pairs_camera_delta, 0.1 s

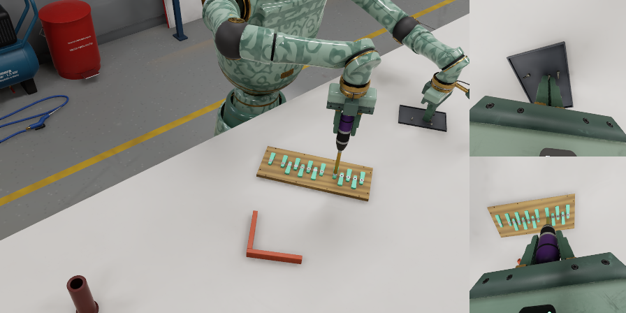R 281 -70 1195, 0 72 69, 98 15 -15, 33. L 619 -127 1503, -5 70 71, -70 48 -53, 2. Base. Camera 1704, 1 -73 -68

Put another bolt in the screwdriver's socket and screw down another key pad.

R: position x=-1 y=+3 z=+2 rotation rx=+0.2 ry=+0.0 rz=+0.0 grip=-10 | L: position x=+0 y=-1 z=-1 grip=-2 | base forward=+0 left=+0 turn_left=+0.0
